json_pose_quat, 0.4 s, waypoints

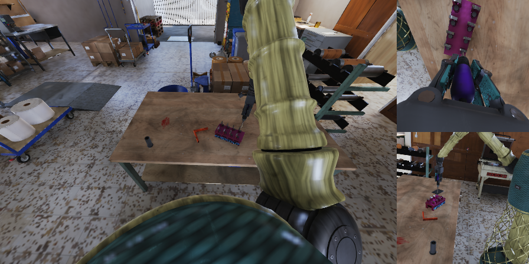R 625 -672 1036, 1 1 -100, 58 -82 -1, 29. Base. Head -27 47. Camera 122 -38 1618, 61 -31 -73, -45 -89 0
{"arm": {"position": [0.625, -0.672, 1.036], "rotation": [0.005, -0.953, -0.302, -0.005], "gripper": 0.029}, "base": [0.000, 0.000, 0.000], "head": [-0.471, 0.819]}

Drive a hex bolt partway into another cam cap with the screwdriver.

{"arm": {"position": [0.637, -0.674, 1.032], "gripper": 0.015}}
